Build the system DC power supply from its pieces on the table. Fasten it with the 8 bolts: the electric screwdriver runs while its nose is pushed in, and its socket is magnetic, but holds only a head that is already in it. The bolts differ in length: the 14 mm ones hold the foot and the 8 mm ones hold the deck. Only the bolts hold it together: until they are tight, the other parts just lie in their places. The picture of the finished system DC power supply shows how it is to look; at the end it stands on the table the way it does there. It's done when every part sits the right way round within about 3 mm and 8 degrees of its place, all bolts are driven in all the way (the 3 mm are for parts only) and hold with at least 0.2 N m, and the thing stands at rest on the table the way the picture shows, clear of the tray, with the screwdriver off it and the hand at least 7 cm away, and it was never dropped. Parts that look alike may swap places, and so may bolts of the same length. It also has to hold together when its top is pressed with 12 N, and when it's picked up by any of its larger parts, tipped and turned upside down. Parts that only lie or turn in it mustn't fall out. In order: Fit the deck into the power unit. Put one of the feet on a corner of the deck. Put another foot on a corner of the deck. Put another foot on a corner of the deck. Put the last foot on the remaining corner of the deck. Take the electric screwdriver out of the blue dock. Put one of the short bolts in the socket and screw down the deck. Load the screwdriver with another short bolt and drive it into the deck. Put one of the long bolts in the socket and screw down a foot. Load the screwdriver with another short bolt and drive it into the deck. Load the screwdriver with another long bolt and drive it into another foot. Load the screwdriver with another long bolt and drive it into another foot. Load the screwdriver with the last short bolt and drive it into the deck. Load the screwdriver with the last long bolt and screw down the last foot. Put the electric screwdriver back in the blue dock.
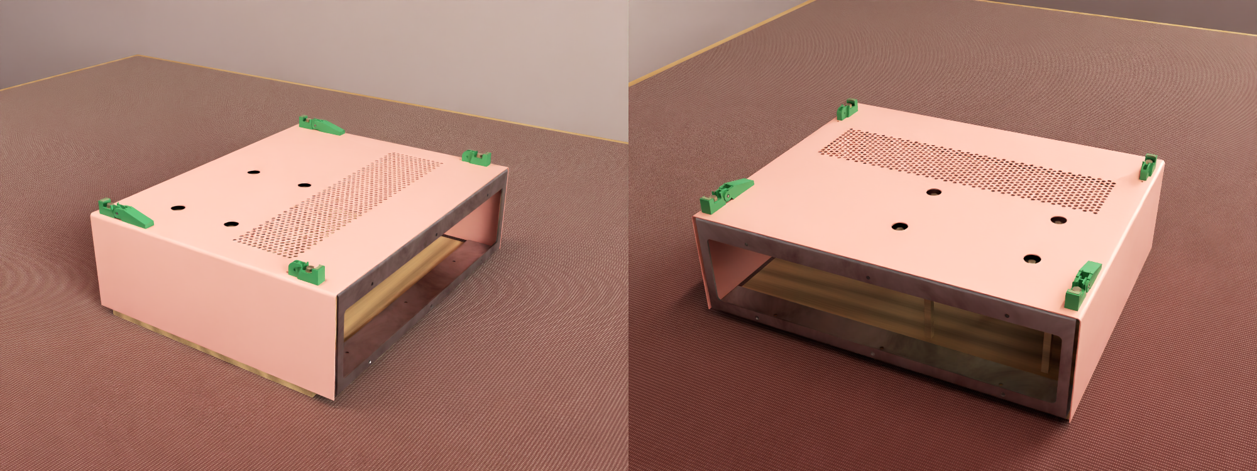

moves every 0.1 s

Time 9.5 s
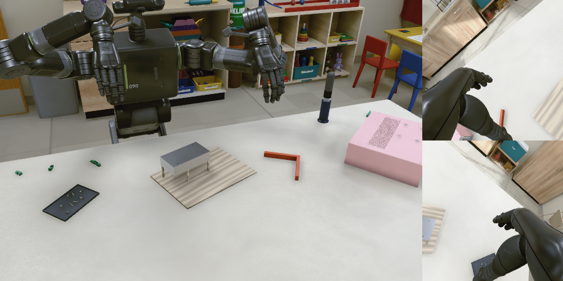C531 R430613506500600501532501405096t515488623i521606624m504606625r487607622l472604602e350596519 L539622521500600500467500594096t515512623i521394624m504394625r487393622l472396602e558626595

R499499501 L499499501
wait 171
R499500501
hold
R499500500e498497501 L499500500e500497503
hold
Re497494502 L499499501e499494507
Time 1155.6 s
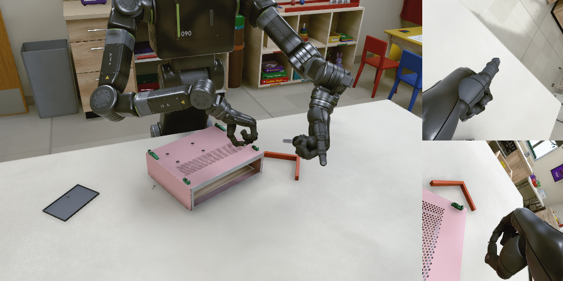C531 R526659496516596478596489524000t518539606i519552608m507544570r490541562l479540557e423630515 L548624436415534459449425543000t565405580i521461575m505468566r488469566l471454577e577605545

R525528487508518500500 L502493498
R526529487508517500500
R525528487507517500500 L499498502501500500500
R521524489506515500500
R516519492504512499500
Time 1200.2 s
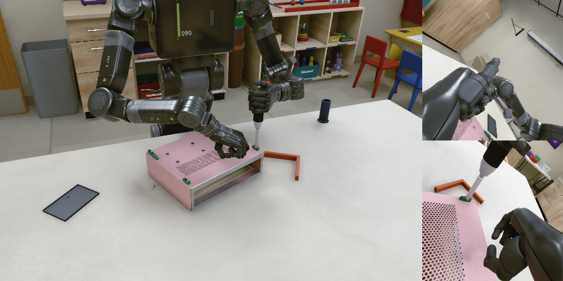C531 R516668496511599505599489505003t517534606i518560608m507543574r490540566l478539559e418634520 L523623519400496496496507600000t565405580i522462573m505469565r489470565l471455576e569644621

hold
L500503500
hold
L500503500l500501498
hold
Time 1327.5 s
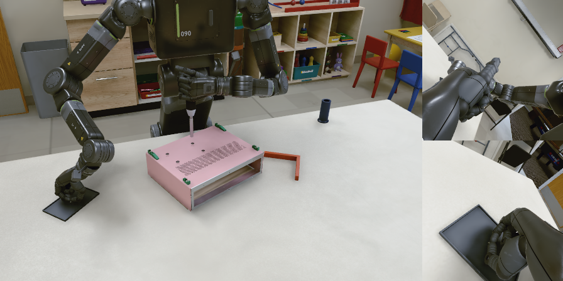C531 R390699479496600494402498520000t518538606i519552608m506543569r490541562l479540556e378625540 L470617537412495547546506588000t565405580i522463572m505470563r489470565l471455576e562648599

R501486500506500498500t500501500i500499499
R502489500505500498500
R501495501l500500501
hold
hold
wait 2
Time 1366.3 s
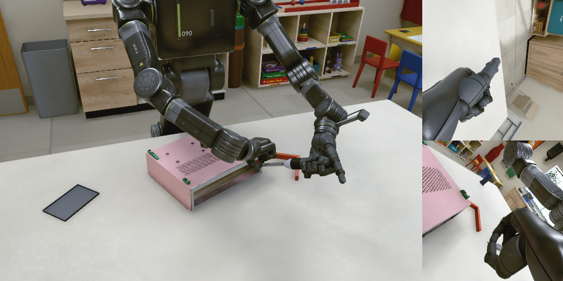C531 R538666482536592515551467579000t519539607i519551608m506545562r490543556l478542551e458612506 L563639441433486427472414542000t565404580i522464572m505470563r489470564l471455576e580627566

R500499502
L499498501
hold
hold
Re519513518
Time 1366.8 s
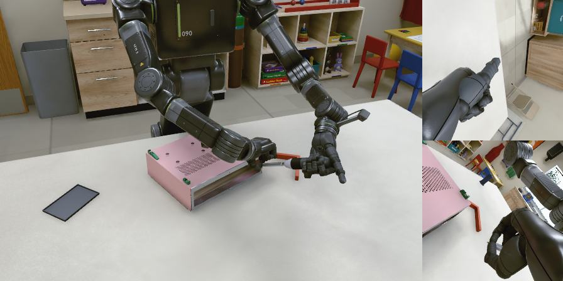C531 R538666482536592514551467579000t519539607i519551608m506545562r490543556l478542551e458612506 L563639441433487427472414542000t565404580i522464572m505470563r489470564l471455576e580626566

Rt498504497
R497500503501500500500
R496501503
R497500502
R497500503e496501498
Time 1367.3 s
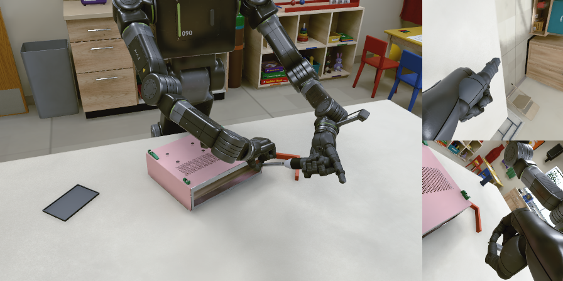C531 R538666482536592515551467579000t517539606i519551608m506545562r490543556l478542551e462616511 L563639441433487427472414542000t565404580i522464572m505470563r489470564l471455576e580626566

Rt500505498
hold
hold
hold
R498499501
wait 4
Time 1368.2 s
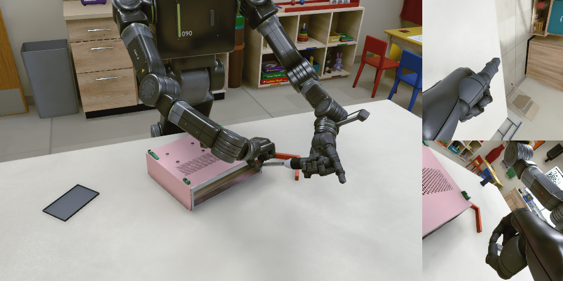C531 R538666482536592515551467579000t516539606i519551608m506545562r490543556l478542551e461617510 L563639441433486427472414542000t565404580i522464572m505470563r489470564l471455576e580627566

R499500501t501504498
Rt500502499i500498499
Rt500499500i500501500
R498499502
Rt500498500i500502500
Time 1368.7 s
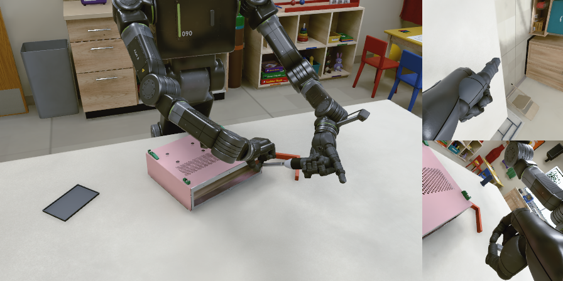C531 R538667483536592515551467579000t516538606i519552608m506545562r490543556l478542551e461617510 L563639441433486427472414542000t565404580i522464572m505470563r489470564l471455576e580627566

Rt500497500i500503500
Rt500495500i499505500m500500501
Rt501496500i499506500m500499505r500497503l500500503
Rt501499500m500498507r500498506l501498505
Rm500498508r500499505l501497506
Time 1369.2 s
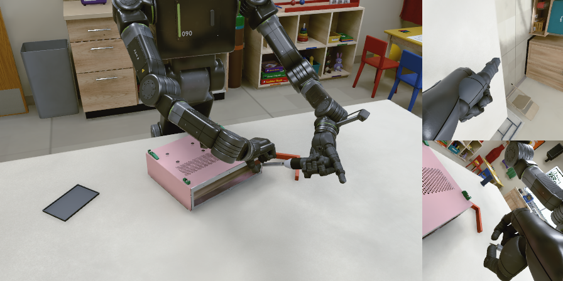C531 R538667483536592515551467579002t517534606i518559608m506543568r490540560l479541554e461617510 L563639441433486427472414542000t565404580i522464572m505470563r489470564l471455576e580627566

Rm500500505r500500503l500499503
Rm500501504r500500502l500500502
Rm500500502r500500502l500500502
Rm500500502
Rm500500502r500500502
Rr500500502l500500501
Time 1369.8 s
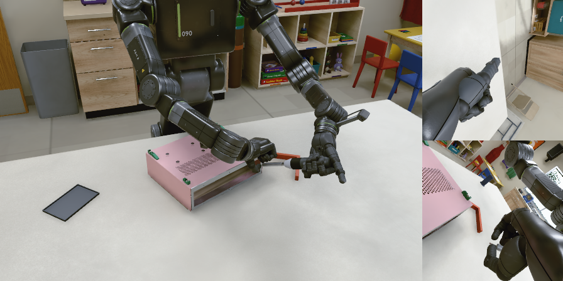C531 R538667483536592515551467579002t517534606i518559608m507543574r490541564l479540558e461617510 L563639441433486427472414542000t565404580i522464572m505470563r489470564l471455576e580627566

hold
Rr500500502l500499501
hold
hold
hold
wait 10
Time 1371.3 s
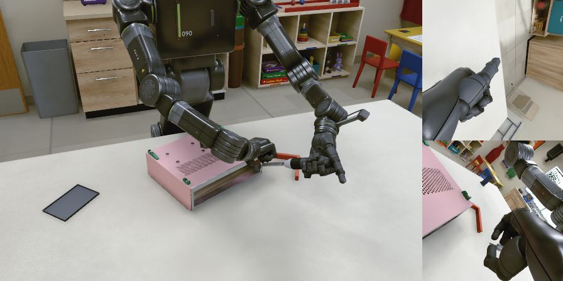C531 R538667483536592515551467579002t517534606i518559608m507543574r490541566l478539560e461617510 L563639441433486427472414542000t565404580i522464572m505470563r489470564l471455576e580627566

hold
hold
hold
hold
hold
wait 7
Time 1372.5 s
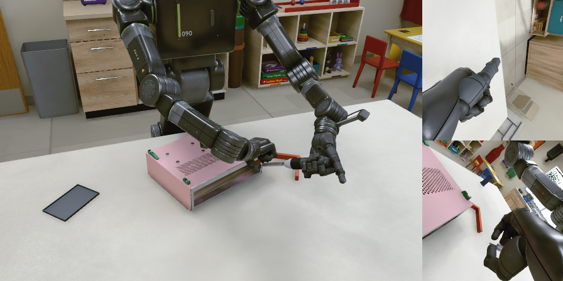C531 R538667483536592515551467579002t517534606i518559608m507543574r490541566l478539560e461617510 L563639441433486427472414542000t565404580i522464572m505470563r489470564l471455576e580627566

hold
hold
hold
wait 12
R495498503 L501496499
R487496507e479511500 L504492495
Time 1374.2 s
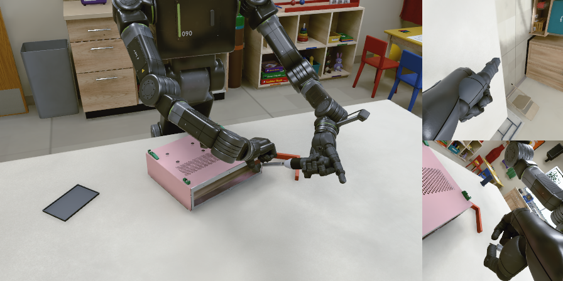C531 R537667483536592515551467579002t517534606i518559608m507543574r490541566l478539560e460618510 L563639441433486427472414542000t565404580i522464572m505470563r489470564l471455576e580626566

R476488511 L499487498500503499500
R467476515 L485481507499508497500e507494500
R463474523500501501500 L472476519498512496500
R465482534501503503500e452522513 L466472527497515496500
R470495544502505505500t500499500i500501499 L463472531497517496500
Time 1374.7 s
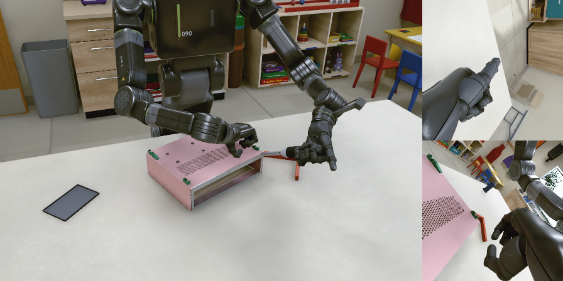C531 R522658492535593514554468578002t517534606i518559608m507543574r490541566l478539560e438629514 L554630446422487438475416549000t565404580i522464572m505470563r489470564l471455576e583625568

R476506549503506506500 L463472531496518496500
R481514551502507506500 L462473532495519496500
R483516549502507506500 L463473534494519497500
R485514543502506505500 L463473536494518497500e507498507
R488510533502504504500 L464474539493518497500
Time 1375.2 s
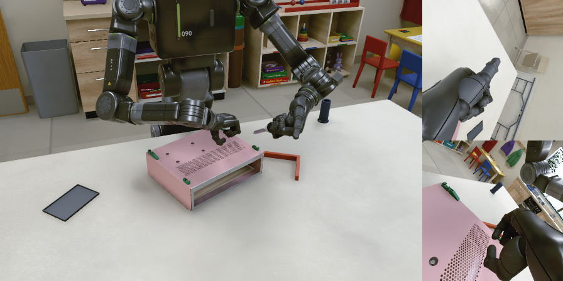C531 R512664517526596513565472570003t517534606i518560607m507543574r490541566l478539560e420639527 L535617464407488466487423563000t565404580i522464572m505470563r489470564l471455576e587625572

R492506521501502503500 L465477541493518498500
R496502510 L467479542492519499500
L468481542492519499500
R499499500 L470482543491519499500
L472485545490518500500
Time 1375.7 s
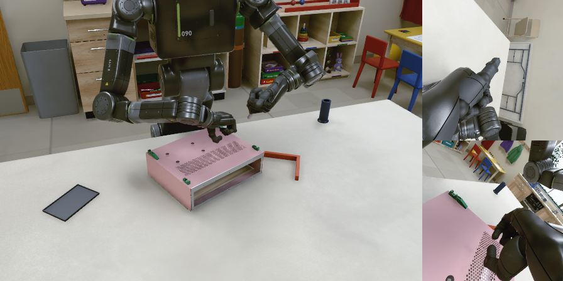C531 R509666522524596513568474569003t517534606i518560607m507543574r490541566l478539560e417641530 L518607486401488499507434574000t565404580i522464572m505470562r489470564l471455576e588626576

L475487546490518501500
L476490547490518502500
L477492547489518502500
L478494548489518503500
L480496549489517503500
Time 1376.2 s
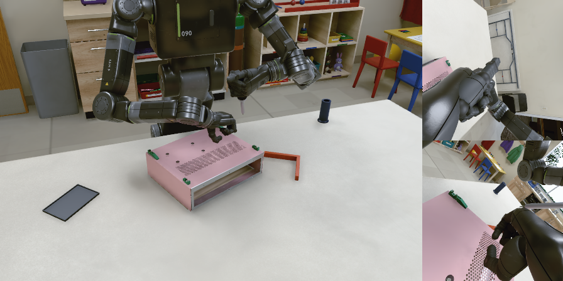C531 R509666522524596513567474569003t517534606i518560607m507543574r490541566l478539560e417640530 L506602511406487531533449579000t565404580i522464572m505470562r489470564l471455576e586631582

L482498549489517504500
L485500549489516505500
L487502550488516506500
L489503549488516506500
L491504549488515506500
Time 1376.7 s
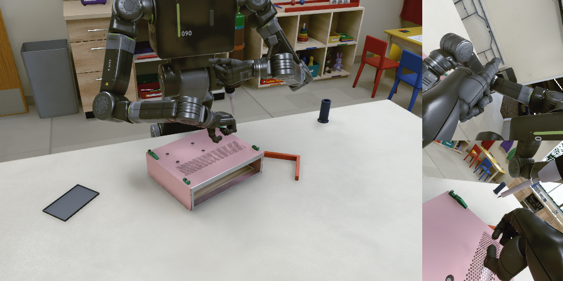C531 R509666522524596513567474569003t517534606i518560607m507543574r490541566l478539560e417640530 L499603537420488558559470575000t565404580i522464572m505470562r489470564l471455576e582637592

L493506549488515507500
L495507549488515508500
L497507547488514509500
L498509546488513509500
L500513544489513509500
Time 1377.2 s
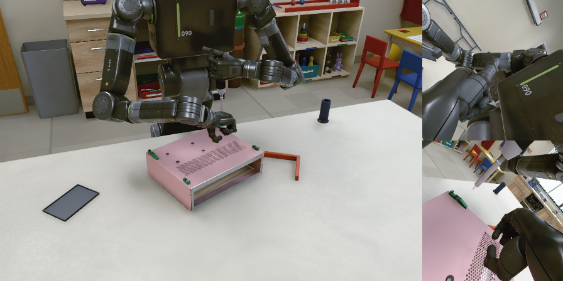C531 R509666522524596513567474569003t517534606i518560607m507543574r490541566l478539560e417640530 L497607563438492578579495562000t565404580i522464572m505470562r489470564l471455576e578641605

L501517535491511507500i500499496
L500521519495506504500m500497495
L499518507497503501500
L499509501
Li500499496
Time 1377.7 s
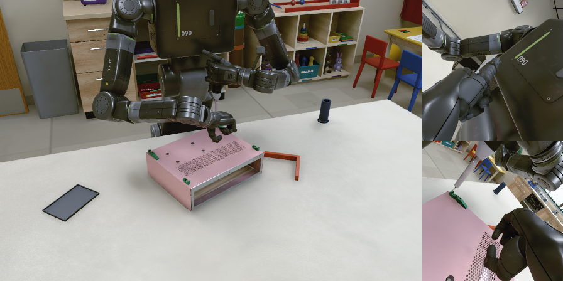C531 R509666522524596513567474569003t517534606i518560607m507543574r490541566l478539560e417640530 L497616573447495585585506553000t565404580i522464571m505470562r489470564l471455576e575642612

hold
hold
hold
L500499500499500500500
hold
hold
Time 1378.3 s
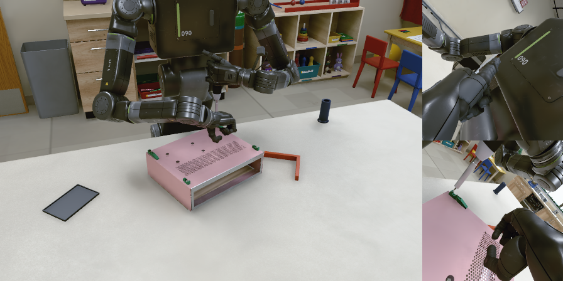C531 R509666522524596513567474569003t517534606i518560607m507543574r490541566l478539560e417640530 L498616573447495585585507553000t565404580i522464571m505470562r489470564l471455576e575642612

L499499500499500499500
hold
hold
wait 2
L500499500499500500500
hold
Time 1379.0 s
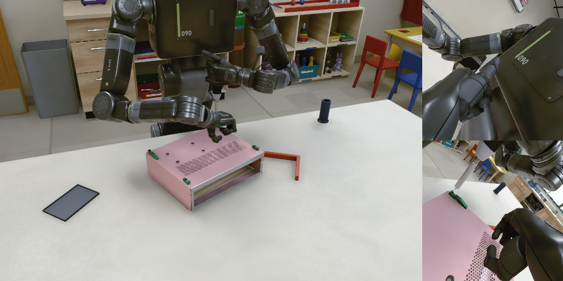C531 R509666522524596513567474569003t517534606i518560607m507543574r490541566l478539560e417640530 L497616573447496585585507553000t565404580i522464571m505470562r489470564l471455576e575642612

hold
hold
hold
hold
hold
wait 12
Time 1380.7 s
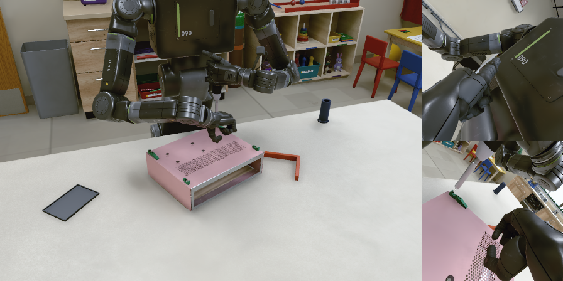C531 R509666522524596513567474569003t517534606i518560607m507543574r490541566l478539560e417640530 L497616573447496585585507553000t565404580i522464571m505470562r489470564l471455576e575642612

hold
hold
hold
hold
hold
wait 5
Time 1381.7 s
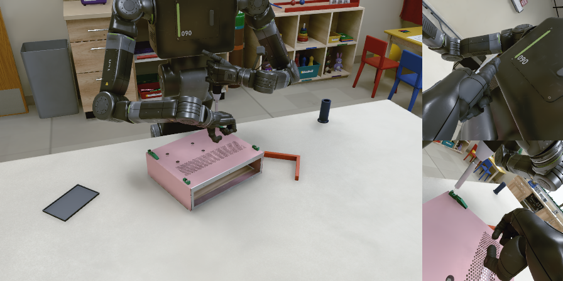C531 R509666522524596513567474569003t517534606i518560607m507543574r490541566l478539560e417640530 L497616573447496585585507553000t565404580i522464571m505470562r489470564l471455576e575642612

hold
hold
hold
hold
hold
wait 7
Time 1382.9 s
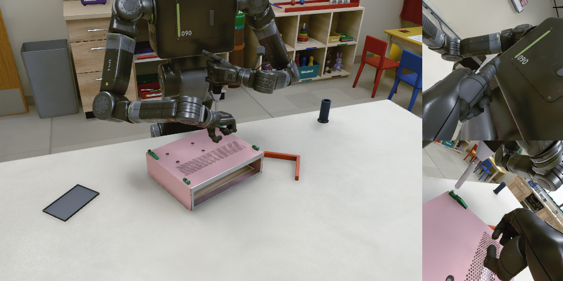C531 R509666522524596513567474569003t517534606i518560607m507543574r490541566l478539560e417640530 L497616573447496585585507553000t565404580i522464571m505470562r489470564l471455576e575642612

hold
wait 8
L501499499
L503501499
L503502499
L502503499
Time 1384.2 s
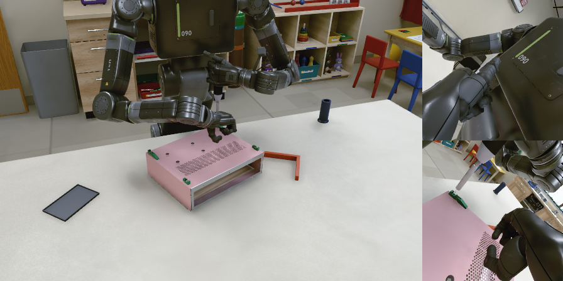C531 R509666522524596513567474569003t517534606i518560607m507543574r490541566l478539560e417640530 L498617572447496585585507553000t565404580i522464571m505470562r489470564l471455576e576642612

L501502499
L500502500
L500501500
L500501500
L500501500
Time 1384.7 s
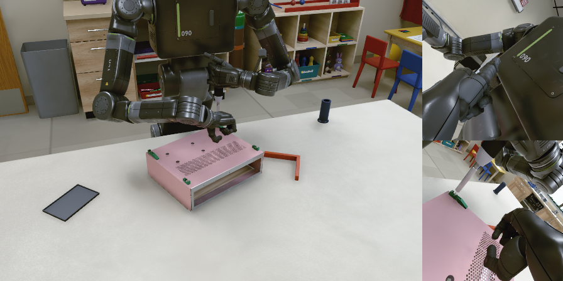C531 R509666522524596513567474569003t517534606i518560607m507543574r490541566l478539560e417640530 L499618572447496585585507553000t565404580i522464571m505470562r489470564l471455576e576642612

L499501500
L499499500
hold
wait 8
L500499501
L499499501
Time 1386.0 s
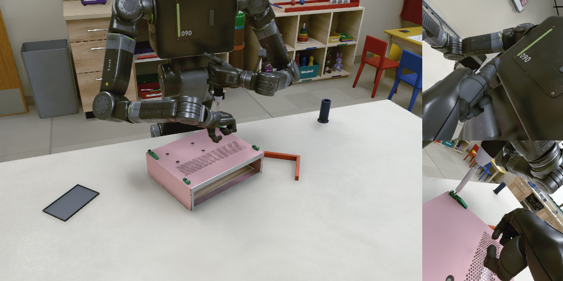C531 R509666522524596513567474569003t517534606i518560607m507543574r490541566l478539560e417640530 L499618572447496585585507553000t565404580i522464571m505470562r489470564l471455576e576642612

hold
L498499500
hold
L499499499
L500499498
